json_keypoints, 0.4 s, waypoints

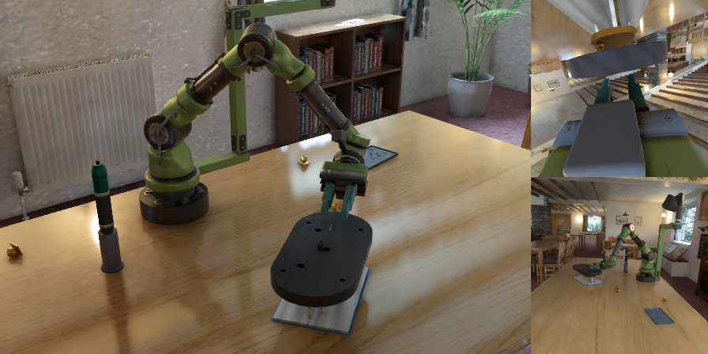R 435 140 133, 57 -76 -30, 80 60 0, 30. Camera 1268 -612 718, -74 52 -42, 58 81 -2
{"arm": {"points": [366.2, 231.3, 168.3, 415.2, 124.8, 132.5, 455.2, 154.9, 132.6]}}

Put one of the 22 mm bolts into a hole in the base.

{"arm": {"points": [361.6, 226.4, 156.0, 413.3, 121.1, 120.3, 452.5, 152.2, 120.4]}}
